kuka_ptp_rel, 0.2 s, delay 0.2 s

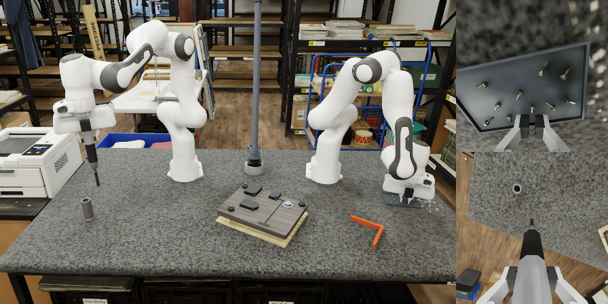R joints -23 -9 -7 118 -1 71 -55, 501 -620 401, 0 1 -100, -42 91 1, 32. L joints -25 21 -18 153 45 10 -108, 294 665 23, 1 0 -100, 38 93 0, 7. Camera 1585 -92 879, -90 -3 -44, -3 100 0

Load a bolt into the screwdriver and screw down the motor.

R: GRIP(22.3)
L: PTP_REL {A1 -0.62, A2 0.45, A3 0.61, A4 -0.29, A5 0.51, A6 -0.23, A7 -0.53}
L: GRIP(8.3)
